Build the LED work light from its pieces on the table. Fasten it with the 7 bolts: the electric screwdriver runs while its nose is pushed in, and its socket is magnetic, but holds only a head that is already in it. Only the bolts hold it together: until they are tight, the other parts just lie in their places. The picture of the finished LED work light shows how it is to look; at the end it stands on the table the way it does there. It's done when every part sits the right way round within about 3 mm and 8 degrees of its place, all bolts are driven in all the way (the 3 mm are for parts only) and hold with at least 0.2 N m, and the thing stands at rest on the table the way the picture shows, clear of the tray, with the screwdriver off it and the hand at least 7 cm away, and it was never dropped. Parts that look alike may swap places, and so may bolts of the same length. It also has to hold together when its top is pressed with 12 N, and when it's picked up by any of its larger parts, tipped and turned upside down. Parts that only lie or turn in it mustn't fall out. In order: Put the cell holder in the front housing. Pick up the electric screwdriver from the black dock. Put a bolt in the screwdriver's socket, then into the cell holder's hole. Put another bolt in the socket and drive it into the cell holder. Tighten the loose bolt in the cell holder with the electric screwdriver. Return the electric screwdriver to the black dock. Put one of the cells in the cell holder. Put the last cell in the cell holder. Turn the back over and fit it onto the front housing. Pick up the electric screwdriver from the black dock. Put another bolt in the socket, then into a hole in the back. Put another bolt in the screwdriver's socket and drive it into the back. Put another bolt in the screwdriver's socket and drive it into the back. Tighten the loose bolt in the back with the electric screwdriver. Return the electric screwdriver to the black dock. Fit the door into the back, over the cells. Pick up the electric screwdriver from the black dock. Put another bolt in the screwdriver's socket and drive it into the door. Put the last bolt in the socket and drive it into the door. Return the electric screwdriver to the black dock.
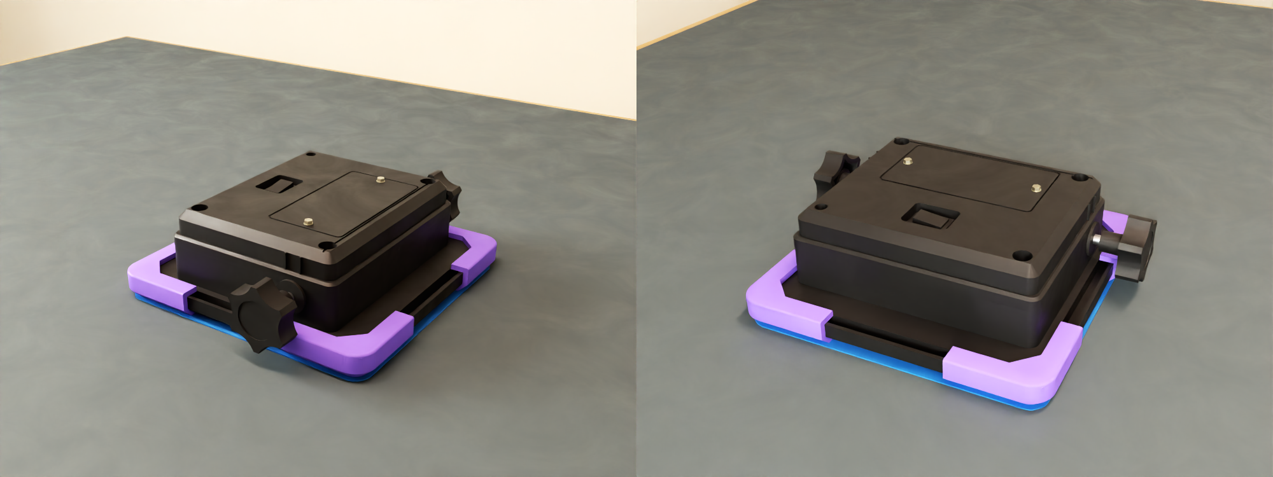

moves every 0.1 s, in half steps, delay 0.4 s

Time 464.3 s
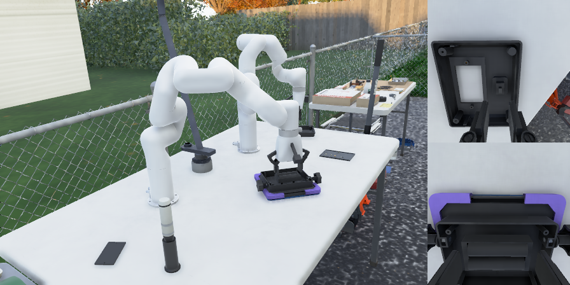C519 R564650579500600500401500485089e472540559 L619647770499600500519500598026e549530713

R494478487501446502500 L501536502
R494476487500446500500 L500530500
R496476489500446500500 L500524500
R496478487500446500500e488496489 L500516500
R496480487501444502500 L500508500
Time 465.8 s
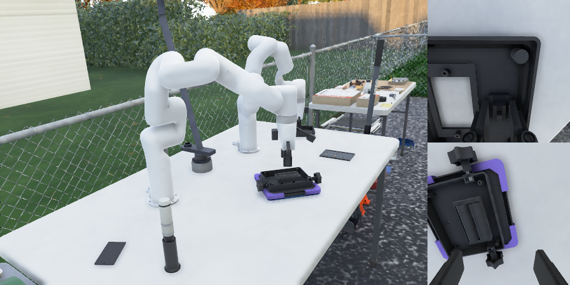C519 R560633570499600500495500400086e462535557 L619663771500600500518500598024e563534715

R496480487510460480503
R495482485513474477500
R494488489513482477500
R496494489515486476496e485494621
R498492488521486468500
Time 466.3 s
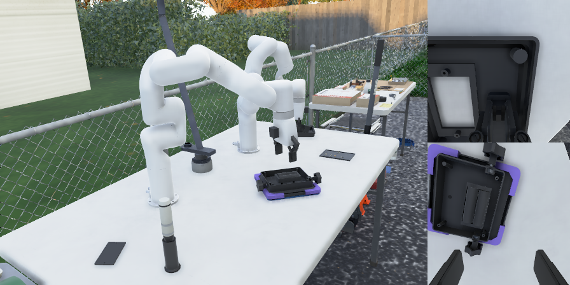C519 R559627566507600503541500409086e455533558 L619663771500600500518500598015e563534715

R497482480526486458495
R498478482531486454500
R496480482534486455500
R494482481534486457500
R492484484536484456500
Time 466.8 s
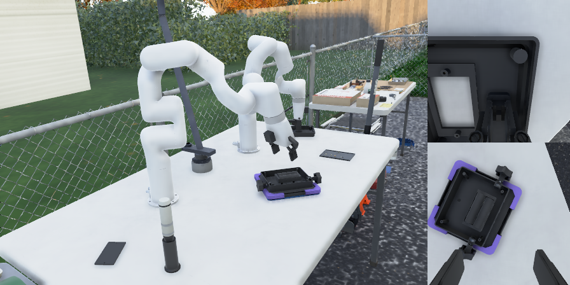C519 R558624562529594520555501417083e448530581 L619663771500600500518500598015e563534715

R494488481537484458500
R493492479539486460500
R493494479539486460500
R490500476541486459500
R491504480540484461500
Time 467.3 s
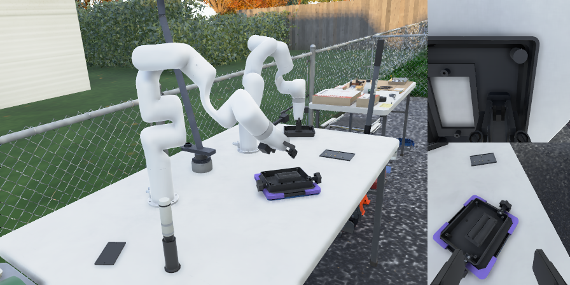C519 R556620558556566549566500425084e444529580 L619663771500600500518500598015e563534715

R490510482539484466500e514544358
R494510487535486472500
R492510490530490477500
R496506495520492485500
R496506495512496492500
